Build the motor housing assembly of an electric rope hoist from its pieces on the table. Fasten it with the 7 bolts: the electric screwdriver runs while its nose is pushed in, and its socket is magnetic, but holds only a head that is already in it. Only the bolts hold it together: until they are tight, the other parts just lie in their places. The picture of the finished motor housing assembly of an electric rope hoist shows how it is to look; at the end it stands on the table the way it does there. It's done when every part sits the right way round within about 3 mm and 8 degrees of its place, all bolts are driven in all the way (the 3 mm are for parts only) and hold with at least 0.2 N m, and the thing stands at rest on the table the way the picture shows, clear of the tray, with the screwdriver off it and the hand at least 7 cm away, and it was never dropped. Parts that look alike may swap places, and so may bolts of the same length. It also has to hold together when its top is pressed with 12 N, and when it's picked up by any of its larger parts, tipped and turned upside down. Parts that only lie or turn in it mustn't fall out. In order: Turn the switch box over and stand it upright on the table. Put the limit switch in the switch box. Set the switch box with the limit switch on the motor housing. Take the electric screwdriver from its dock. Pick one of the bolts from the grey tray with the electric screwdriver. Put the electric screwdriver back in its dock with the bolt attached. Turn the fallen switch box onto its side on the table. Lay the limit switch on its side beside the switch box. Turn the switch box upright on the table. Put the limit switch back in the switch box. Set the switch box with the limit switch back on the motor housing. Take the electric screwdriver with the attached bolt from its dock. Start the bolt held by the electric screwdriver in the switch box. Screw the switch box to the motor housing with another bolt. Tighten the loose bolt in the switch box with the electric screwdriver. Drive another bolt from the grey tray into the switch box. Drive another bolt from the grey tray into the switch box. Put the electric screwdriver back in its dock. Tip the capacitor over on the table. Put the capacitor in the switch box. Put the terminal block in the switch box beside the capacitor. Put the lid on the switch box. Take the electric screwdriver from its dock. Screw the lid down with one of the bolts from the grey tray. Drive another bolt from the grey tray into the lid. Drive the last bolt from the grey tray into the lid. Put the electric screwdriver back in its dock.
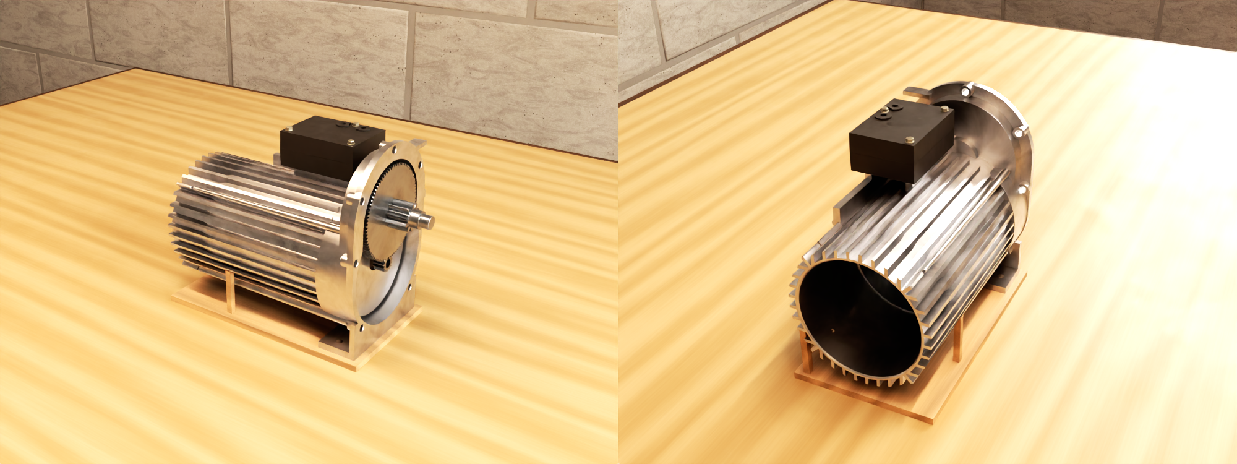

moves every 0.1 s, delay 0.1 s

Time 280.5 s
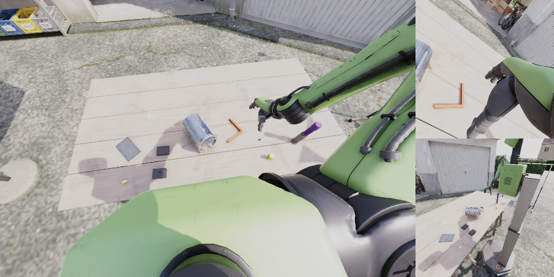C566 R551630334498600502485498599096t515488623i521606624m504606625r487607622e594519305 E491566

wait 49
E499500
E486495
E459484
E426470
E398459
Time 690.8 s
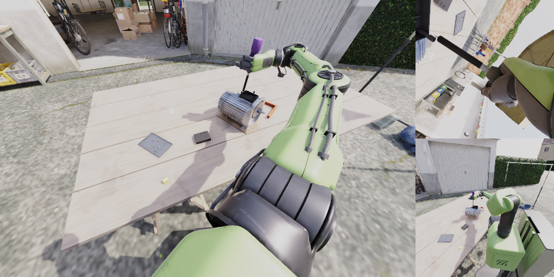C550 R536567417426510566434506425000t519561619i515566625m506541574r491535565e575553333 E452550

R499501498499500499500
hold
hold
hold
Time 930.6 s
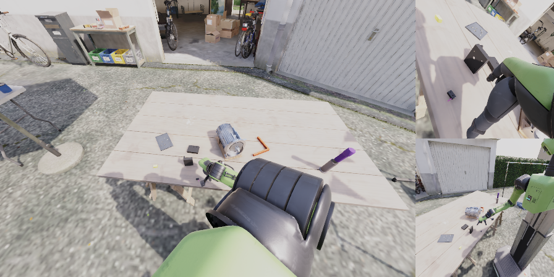C550 R493687344499599511448491585070t515488623i515602625m507544574r490540566e566625279 E452550

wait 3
Rt500501500i500499500
R500498504501500501500t500509501i500491500
R501496511503500504500t500509501i500491500
R502493519505499507500t500508501i500497499
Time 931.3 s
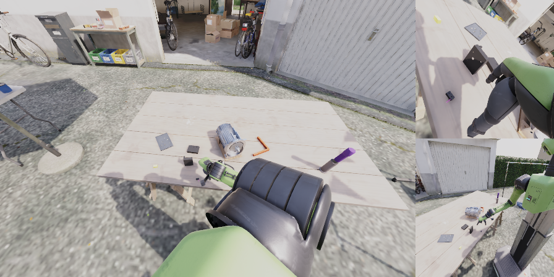C550 R493687345498599512448489585061t515494624i515595626m507544574r490540566e566625279 E452550

R503490524506498510500t500506500i500499499
R503487526507497512500t500506501i500496501
R503484526506496512500t500511501i500488501m500500497r500501498
R502483524505496512500t500501500i499500500m499500500r500500501
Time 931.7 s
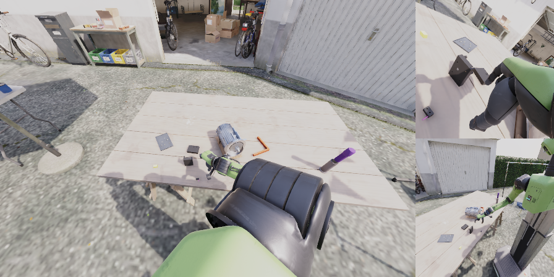C550 R494682356482596520448473581050t515502625i515590626m507544574r490540566e572619286 E452550

R501483521504495512500i500504499
R500481518503494512500m500500502
R500479516502493512500
R500479514501492511500
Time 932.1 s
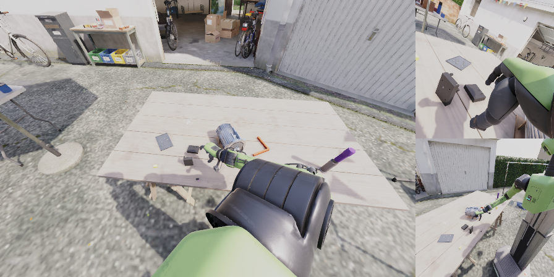C550 R494673364463590523447460575050t515502625i515591625m506544574r490540566e578611295 E452550

R500478512500491511500
R501478510499491510500
R502477508498490509500
R503476506497489509500
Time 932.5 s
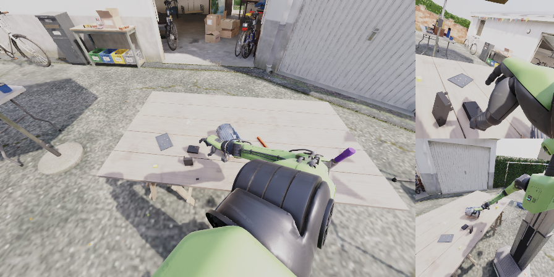C550 R494663369446583516445451568050t515502625i515592625m506544574r490540567e582602303 E452550

R503476504496489509500
R505476504495489507500
R507476503495488505500
R510476503494488504500
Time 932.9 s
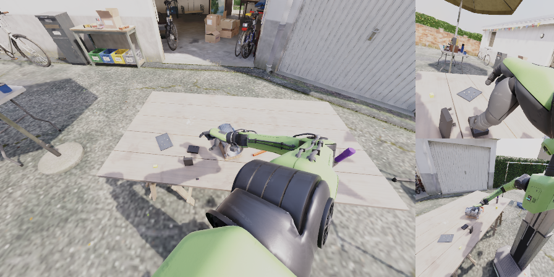C550 R496651370436577500439449561051t515502625i515592625m506544574r490540567e583591312 E452550

R513476504493488502500
R515475503492487500500
R515475502492487499500
R514474501491487499500
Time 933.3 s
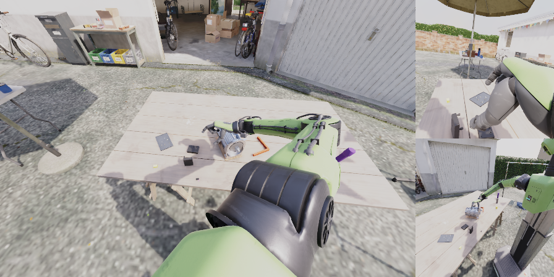C550 R502640371436574480429454554051t515502625i515592625m506544574r490540567e583578321 E452550

R513471500491487498500
R513470499490488496500
R512468499489487495500
R511467499489488495500
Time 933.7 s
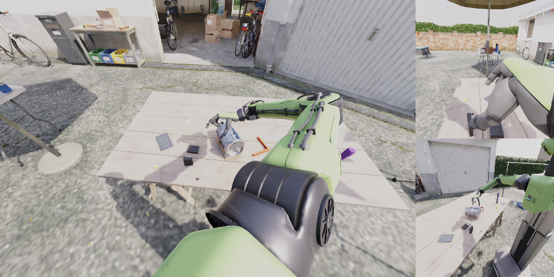C550 R509627370445572457418464545051t515502624i515592625m506544574r490540567e579564328 E452550

R511466498489488494500
R509466498489488493500
R507465497489489492500
R506465497489489491500
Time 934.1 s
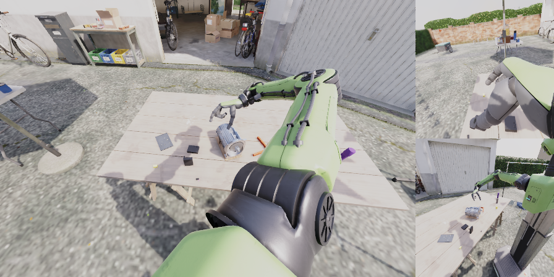C550 R514612369462568437408480534051t515502624i515592625m506544574r490540567e573552335 E452550

R505465496489489490500
R504470496490491491500
R503476497493493493500
R502485498496496496500
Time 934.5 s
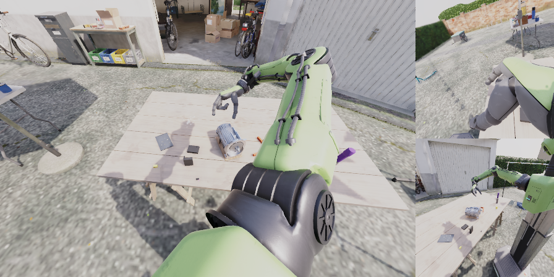C550 R517598367481561423403497522051t515502624i515592625m506544574r490540567e564541339 E452550

R501494498498498498500
hold
hold
hold
B501500502
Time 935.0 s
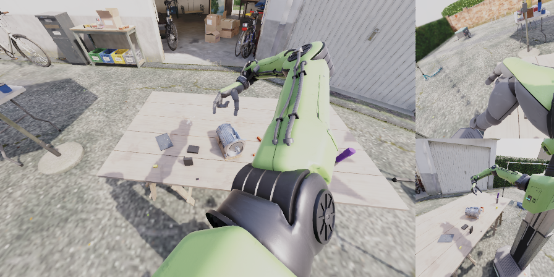C550 R517595367485560421402501519051t515502624i515592625m506544574r490540567e561539340 E452550

R495499499 B510500512
R486498496501498499500 B525501530
R472498495502496498500 B538502546
R465499496502495498500 B545502554
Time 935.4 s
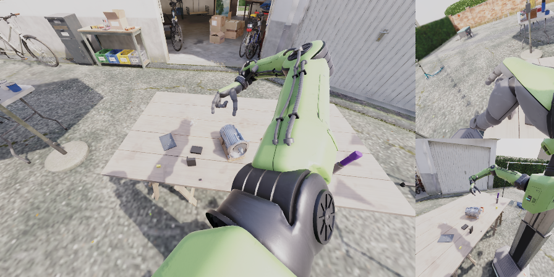C550 R514594367486560422402500518051t515502624i515592625m506544574r490540567e558538342 E452550

R474498496502497498500 B544502552
R492498496 B535501543
R512498497500501501500 B521501525
R527500501499504503500
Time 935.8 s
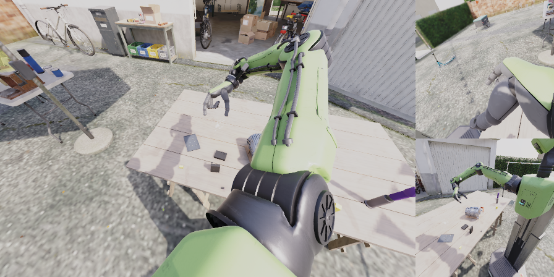C550 R508594363492562422401503513051t515502624i515592625m506544575r490540567e560534339 E452550

R532502505498505503500
R526502506498504501500
R512502505499502500500
hold
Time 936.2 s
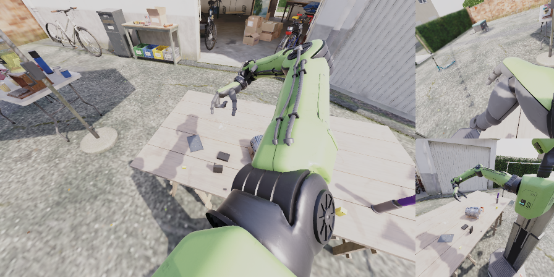C550 R515595367485560421402500519051t515502624i515592625m506544575r490540567e560539341 E452550

hold
hold
hold
R502500500
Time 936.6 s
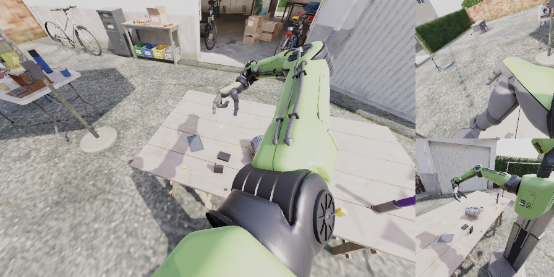C550 R517595367485560421402501519051t515502624i515592625m506544575r490540567e562539340 E452550

hold
R498500500
hold
hold
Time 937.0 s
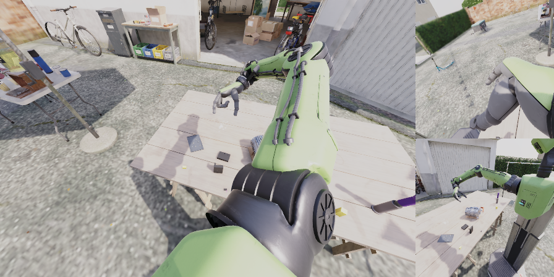C550 R517595367485560421402501519051t515502624i515592625m506544575r490540567e562539340 E452550

R501500499
hold
hold
hold
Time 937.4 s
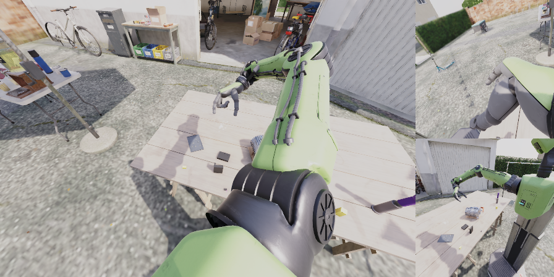C550 R517595367485560421402500519051t515502624i515592625m506544575r490540567e562539340 E452550

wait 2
R500502500
R499508500e501509500
R499516499e501518500
R500523500e501524500
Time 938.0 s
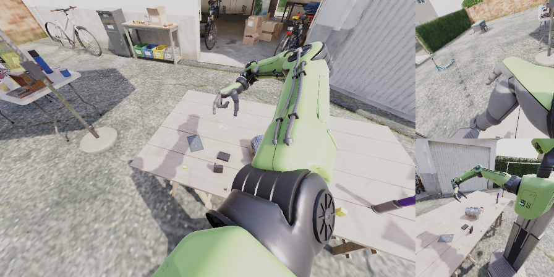C550 R517596367485560421402500519051t515502624i515592625m506544575r490540567e562539340 E452550

R500526501e500528500
R500528500e500530500
R499527500e500531500
R499522500499500500500e500528500
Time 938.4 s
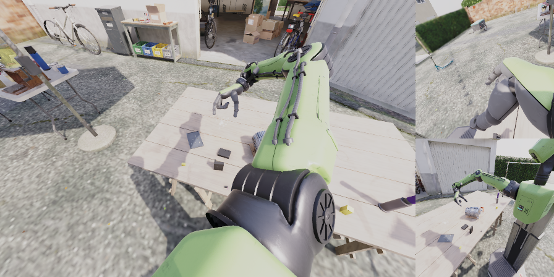C550 R517597367485560422402500520051t515502624i515592625m506544575r490540567e562540340 E452550

R499516501e500523500
hold
R500501501
hold
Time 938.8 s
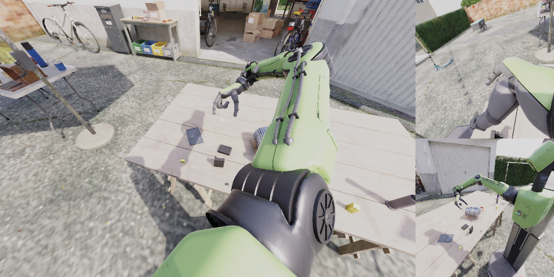C550 R517596367484560421402501520051t515502624i515592625m506544575r490540567e562539340 E452550

hold
hold
hold
R500502499
